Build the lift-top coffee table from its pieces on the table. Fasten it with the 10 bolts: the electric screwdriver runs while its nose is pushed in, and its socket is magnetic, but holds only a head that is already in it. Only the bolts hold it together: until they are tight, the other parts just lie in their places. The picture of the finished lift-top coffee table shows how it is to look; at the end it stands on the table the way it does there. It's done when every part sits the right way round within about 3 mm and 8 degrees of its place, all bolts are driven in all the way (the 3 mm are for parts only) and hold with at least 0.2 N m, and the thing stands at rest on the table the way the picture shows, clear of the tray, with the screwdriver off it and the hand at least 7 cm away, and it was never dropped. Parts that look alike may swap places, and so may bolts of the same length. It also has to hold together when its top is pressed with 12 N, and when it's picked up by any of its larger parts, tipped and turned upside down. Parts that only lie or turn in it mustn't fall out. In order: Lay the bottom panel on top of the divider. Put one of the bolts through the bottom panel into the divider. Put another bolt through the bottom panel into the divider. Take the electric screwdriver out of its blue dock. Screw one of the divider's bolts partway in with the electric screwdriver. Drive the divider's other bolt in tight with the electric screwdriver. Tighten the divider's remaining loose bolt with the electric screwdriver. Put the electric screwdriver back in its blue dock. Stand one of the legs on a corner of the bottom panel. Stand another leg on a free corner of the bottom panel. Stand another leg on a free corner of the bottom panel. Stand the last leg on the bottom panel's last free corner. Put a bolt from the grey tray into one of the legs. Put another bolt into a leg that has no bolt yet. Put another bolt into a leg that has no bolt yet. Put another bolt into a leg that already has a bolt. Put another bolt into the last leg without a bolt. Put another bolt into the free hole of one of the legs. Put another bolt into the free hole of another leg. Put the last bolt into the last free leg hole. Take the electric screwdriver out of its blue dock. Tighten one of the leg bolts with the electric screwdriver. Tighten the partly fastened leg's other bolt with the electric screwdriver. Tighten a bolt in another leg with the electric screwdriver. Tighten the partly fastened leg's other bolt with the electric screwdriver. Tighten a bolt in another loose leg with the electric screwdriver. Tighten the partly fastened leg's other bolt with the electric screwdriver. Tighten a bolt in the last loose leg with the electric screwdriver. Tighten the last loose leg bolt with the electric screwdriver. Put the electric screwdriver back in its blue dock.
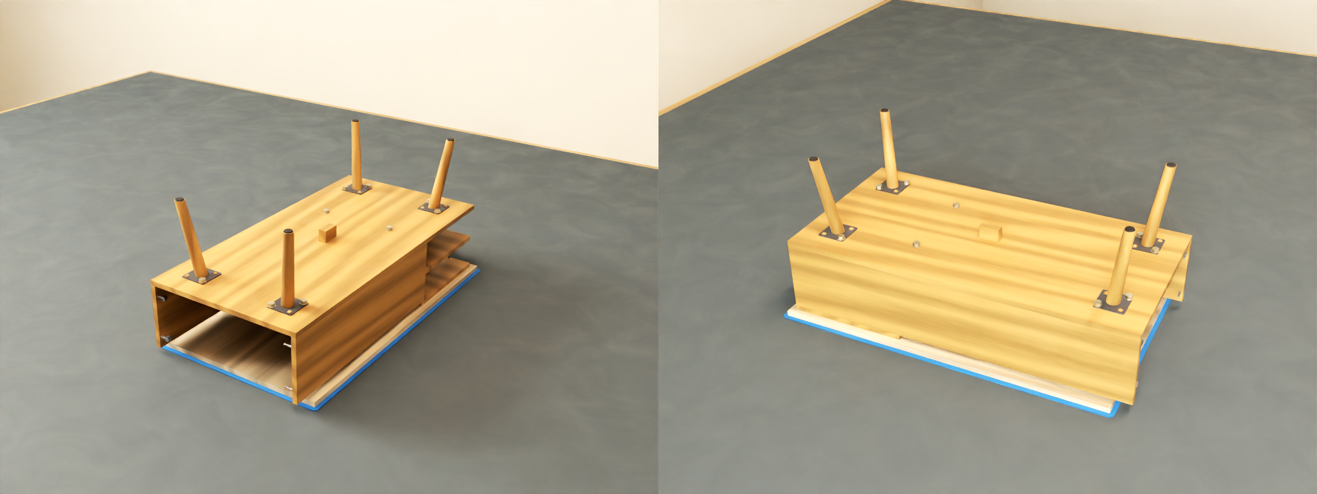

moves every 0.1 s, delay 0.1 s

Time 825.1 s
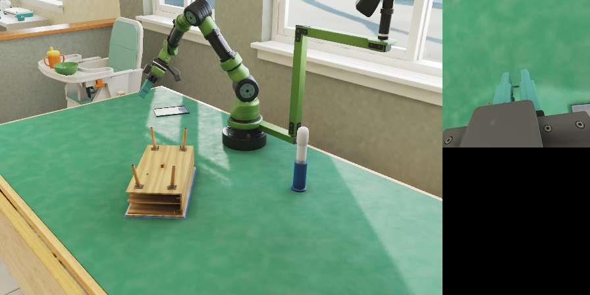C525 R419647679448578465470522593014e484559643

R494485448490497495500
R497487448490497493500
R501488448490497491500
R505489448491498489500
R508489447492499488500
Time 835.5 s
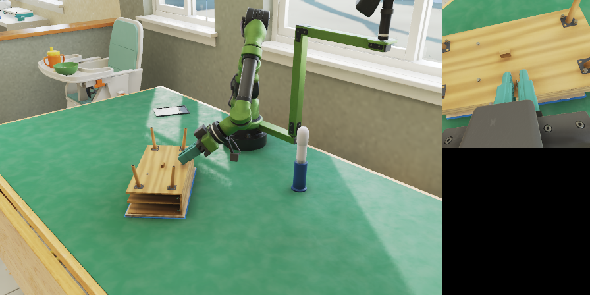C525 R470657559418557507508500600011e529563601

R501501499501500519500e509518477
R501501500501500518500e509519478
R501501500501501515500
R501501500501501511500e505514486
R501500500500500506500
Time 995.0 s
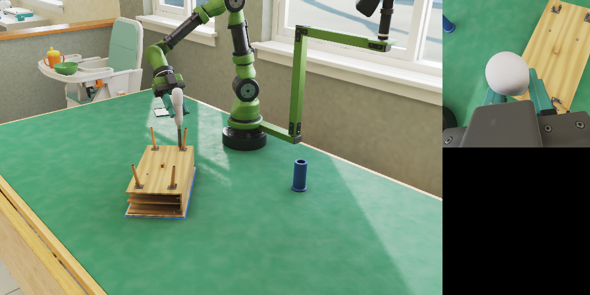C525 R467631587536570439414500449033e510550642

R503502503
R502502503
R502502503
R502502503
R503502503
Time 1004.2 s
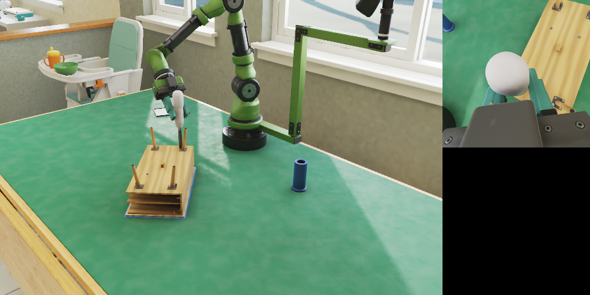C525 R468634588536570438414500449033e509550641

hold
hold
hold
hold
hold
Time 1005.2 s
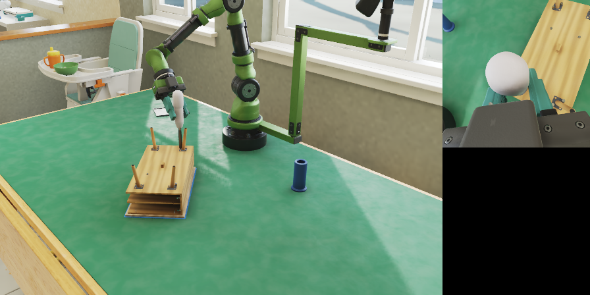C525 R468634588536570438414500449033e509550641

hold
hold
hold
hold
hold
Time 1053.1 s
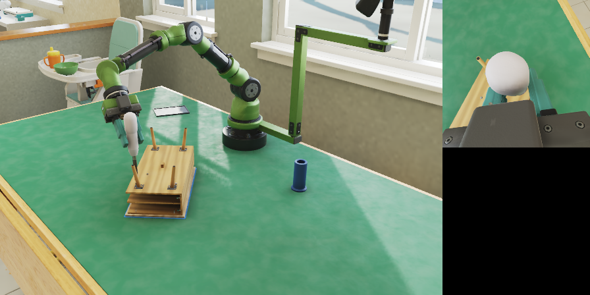C525 R441629527536571439414500449033e475573616

R500503499
R500503500
R500503500
R500503500
R500503501
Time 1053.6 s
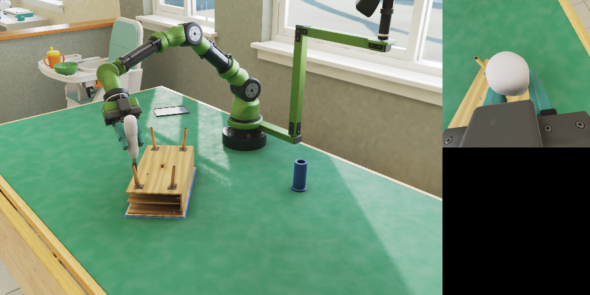C525 R441631526536571439414500449033e474573615

R500505501
R500506501
R501507501
R501508502
R501507501
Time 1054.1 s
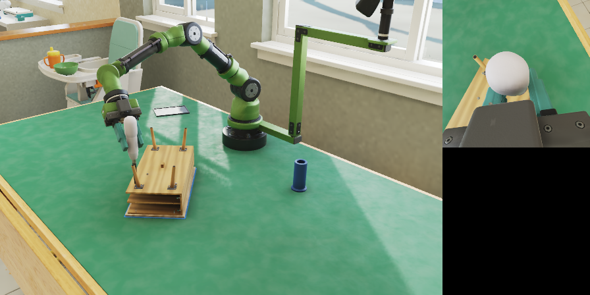C525 R441632527536570439414499449033e474573616

R501506501
hold
hold
R501505500
hold
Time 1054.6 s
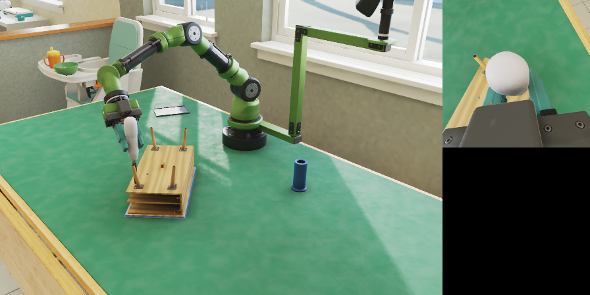C525 R441632527536570438414500449033e474573616

R501506500
R501507501
R501509501
R501509501
R501509501
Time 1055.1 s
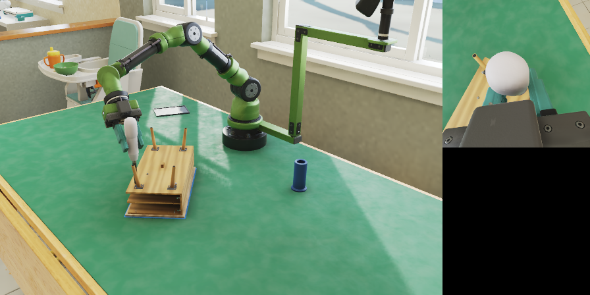C525 R441633527536570438414499449033e474573616

R501510501
hold
R501510501
hold
R501511501
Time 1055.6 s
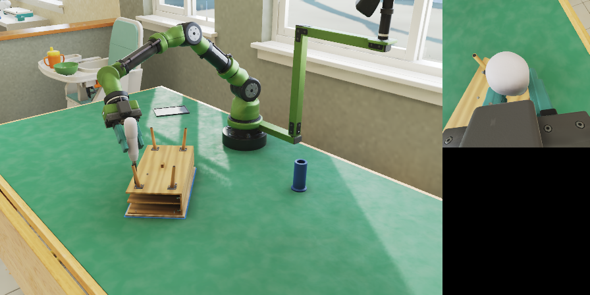C525 R441633527536570438414499449033e474573616

hold
hold
hold
hold
hold
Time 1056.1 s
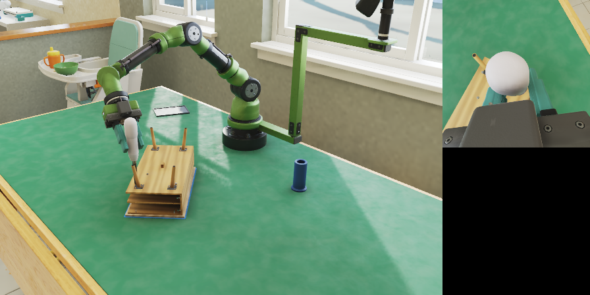C525 R441633527536570438414499449033e474573616

hold
hold
R501511501
hold
hold
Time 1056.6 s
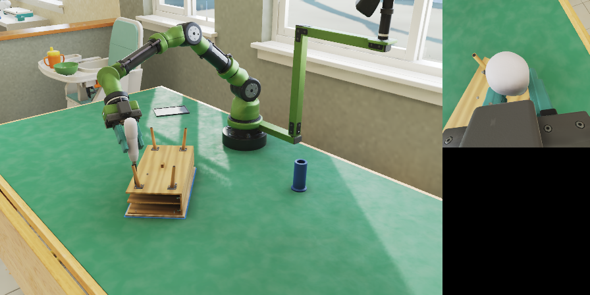C525 R441633527536570438414499449033e474574616

hold
hold
hold
hold
hold
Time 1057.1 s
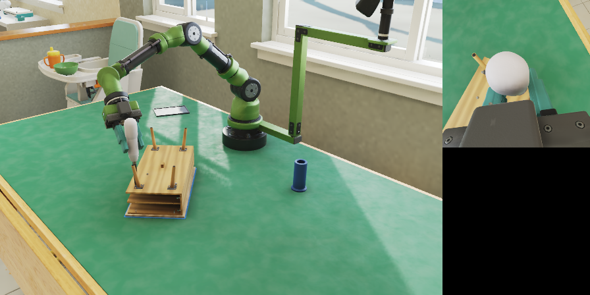C525 R441633527536570438414499449033e474574616

hold
hold
R501511501
hold
hold
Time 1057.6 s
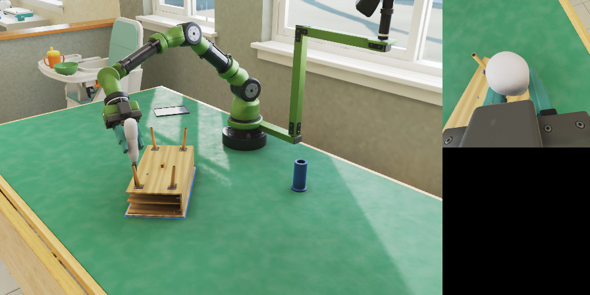C525 R441633527536570438414499449033e474574616

hold
hold
hold
hold
R501511501
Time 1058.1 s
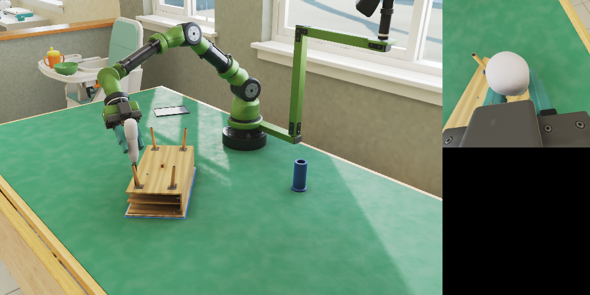C525 R441634527536570438414499448033e474574616

hold
hold
hold
hold
hold
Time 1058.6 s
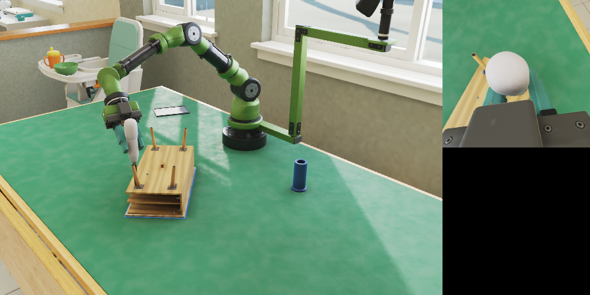C525 R441634527536570438414499449033e474574616

hold
hold
hold
Re484509513
hold
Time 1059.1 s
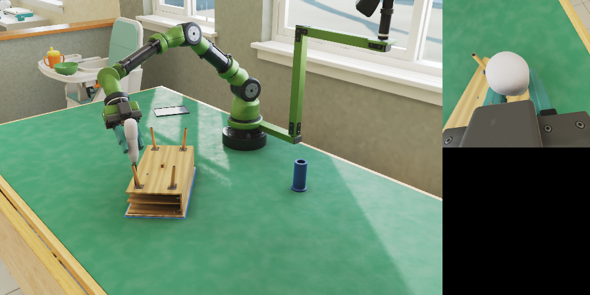C525 R441634527536570438414499449033e472574618

hold
hold
hold
hold
hold
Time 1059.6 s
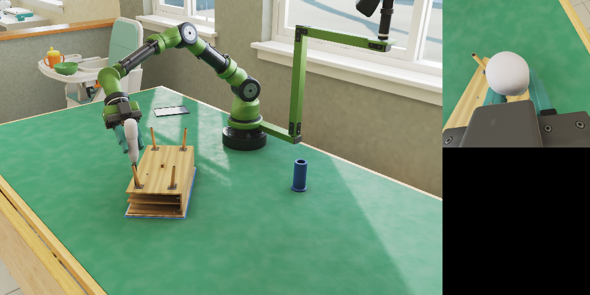C525 R441634527536570438414499449033e470575620

hold
hold
hold
hold
hold
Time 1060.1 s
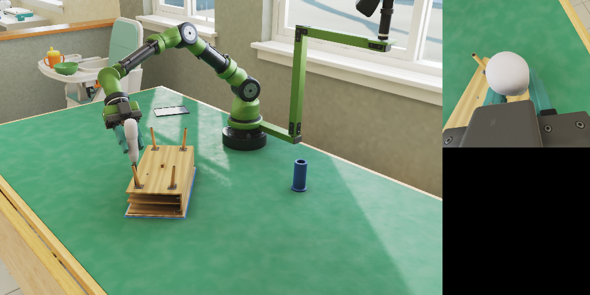C525 R441634527536570438414499449033e470575620

hold
hold
hold
hold
hold
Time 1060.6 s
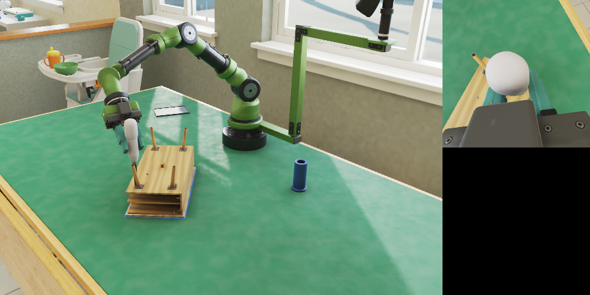C525 R441634527536570438414499449033e470575620

hold
hold
hold
hold
hold
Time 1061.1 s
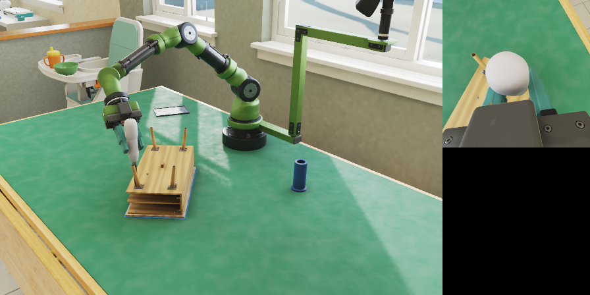C525 R441634527536570438414499449033e470575620

hold
hold
hold
hold
hold
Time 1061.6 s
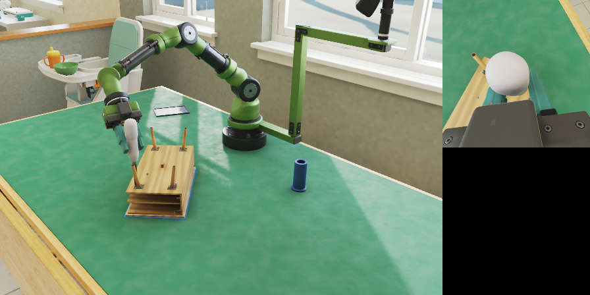C525 R441634527536570438414499449033e470575620

hold
hold
hold
hold
hold
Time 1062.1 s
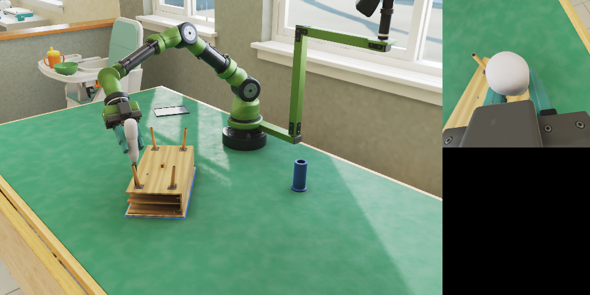C525 R441634527536570438414499449033e470575620

hold
hold
hold
hold
hold
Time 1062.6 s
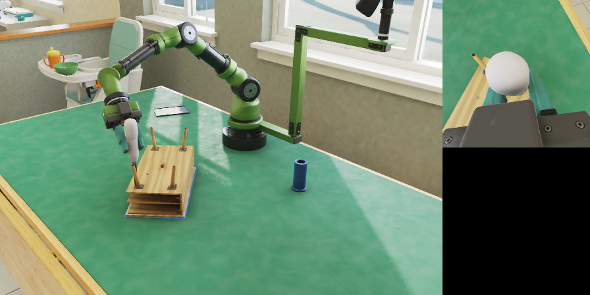C525 R441634527536570438414499449033e470575620

hold
hold
hold
R501509500
R501505499
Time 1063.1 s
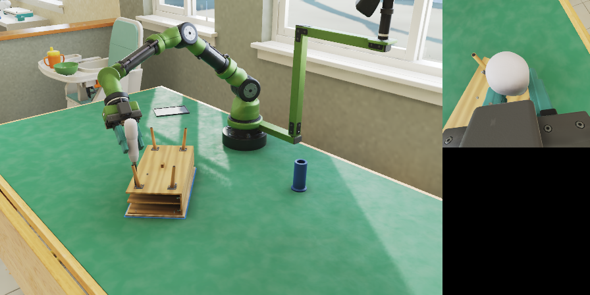C525 R441634527536570438414499449033e470575620

R501501498
R501496498
R501493498
R499492500
R499490502
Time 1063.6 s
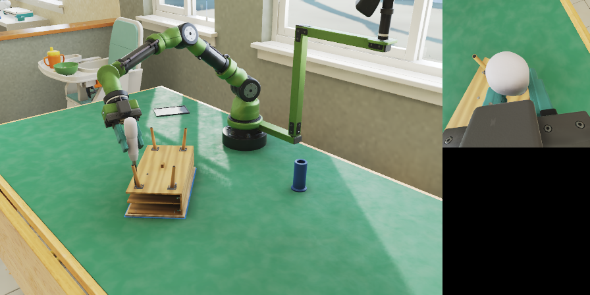C525 R441631526536571439414500449033e471575619

R502492504
R508490503
R513490501
R514492496
R510496487
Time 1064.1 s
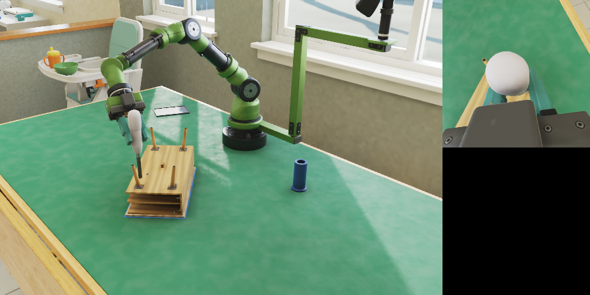C525 R446627527536571439414500449033e474571620

R505501483
R500504486
R498504492
R497504498
R498503501
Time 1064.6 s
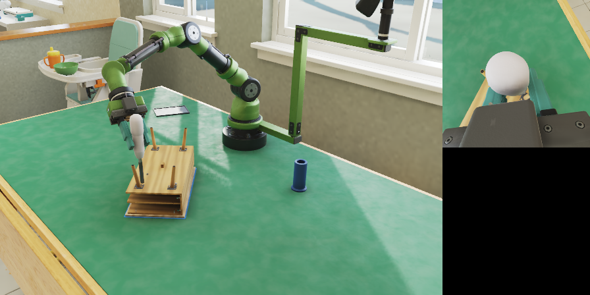C525 R446629521536571439414500449033e473574616

hold
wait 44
R499501501
R499502501
R499503501
R500503500
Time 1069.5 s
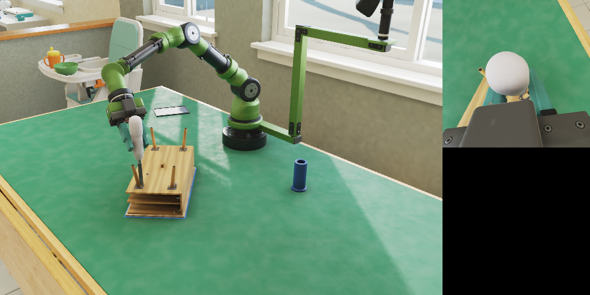C525 R446630522536571439414500449033e472575617

R500503500
R500503500
R500503501
R500504501
R500506501
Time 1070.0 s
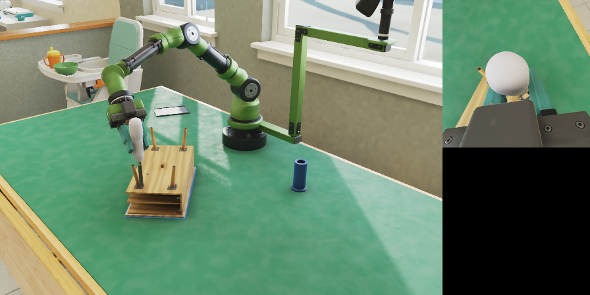C525 R446631522536570439414500449033e472575617

R500507501
R500507501
R501508501
hold
hold
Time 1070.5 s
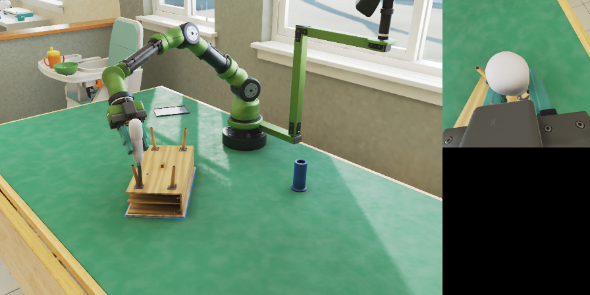C525 R445632522536571439414499449033e472575617

hold
hold
hold
hold
R501507501
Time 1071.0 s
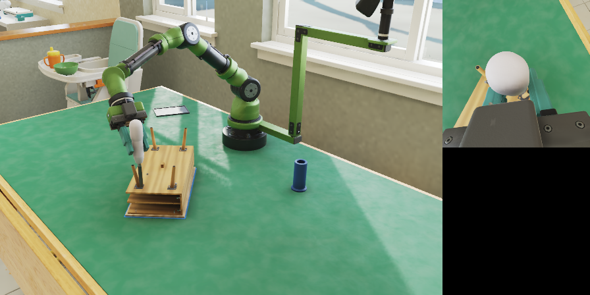C525 R446632522536570439414500449033e472575617

R501508501
R500509501
hold
R501509501
R501510501
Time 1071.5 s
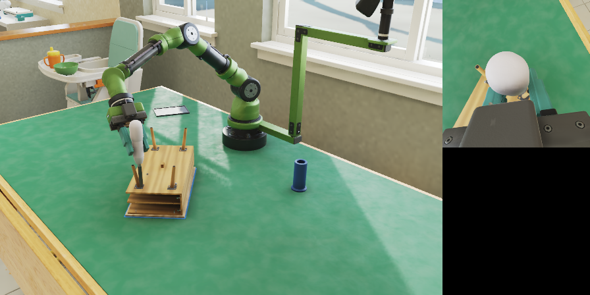C525 R446633522536570438414500449033e472575617

hold
hold
hold
R501511501
hold
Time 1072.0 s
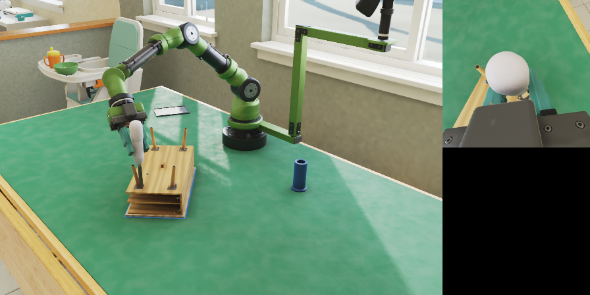C525 R446633522536570438414499449033e472575617

hold
hold
hold
hold
hold
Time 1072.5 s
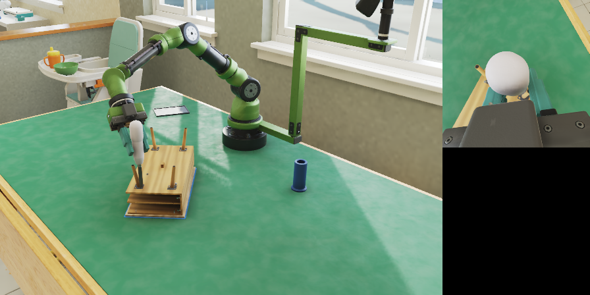C525 R446633522536570438414499449033e471575617

hold
hold
hold
R501511500
hold
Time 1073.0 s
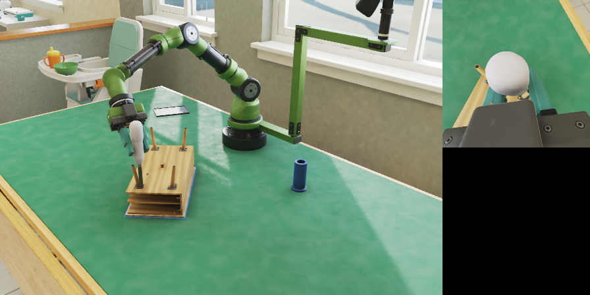C525 R446633522536570438414499449033e471575617

hold
R501510501
hold
hold
R501511501
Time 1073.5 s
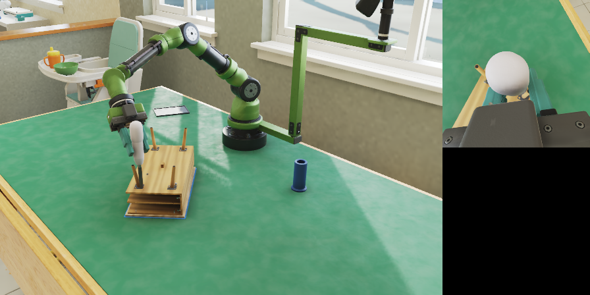C525 R446633522536570438414499449033e471575617

hold
hold
R501511500
hold
R501511501
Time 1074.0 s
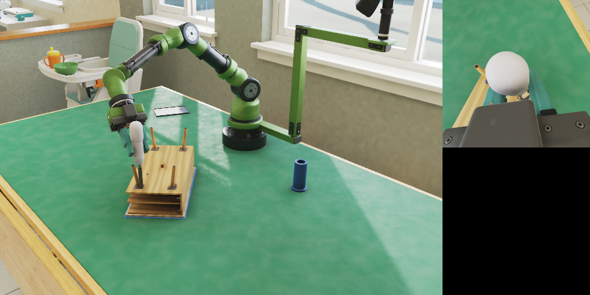C525 R446634522536570438414499449033e471575617

R501512501
hold
hold
hold
hold
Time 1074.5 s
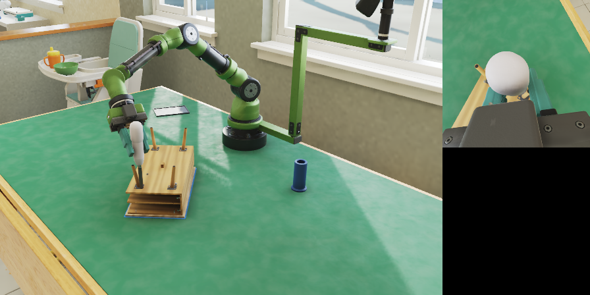C525 R446634522536570438414499449033e471575617

R501511501
hold
hold
hold
hold
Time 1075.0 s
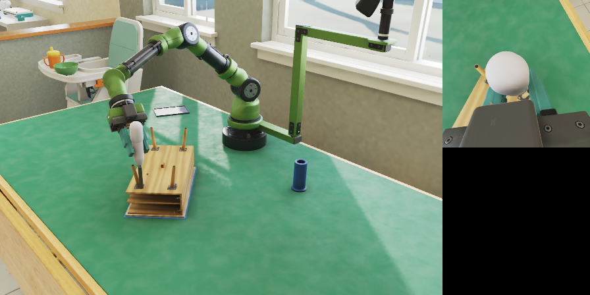C525 R446634522536570438414499449033e471575617

hold
Re490508505
hold
R500511501
hold
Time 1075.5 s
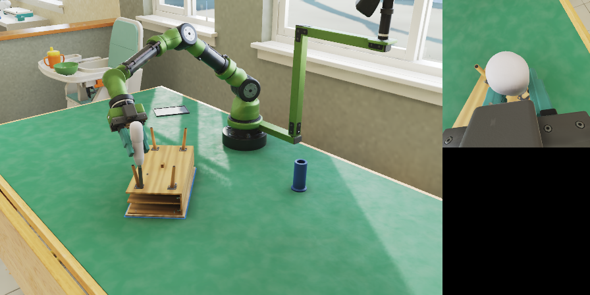C525 R446634522536570438414499449033e469576619

hold
hold
hold
hold
hold
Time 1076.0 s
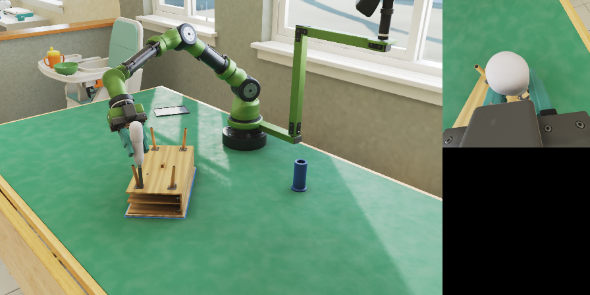C525 R446634522536570438414500449033e469576619

hold
hold
hold
hold
hold
